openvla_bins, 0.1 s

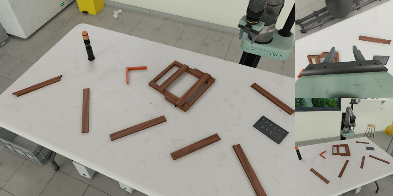R 533 -316 1291, 12 55 83, 76 48 -43, 56. Base. Camera 1849, -3 -63 -77

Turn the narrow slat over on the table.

131 134 132 132 140 136 131 128 128 128
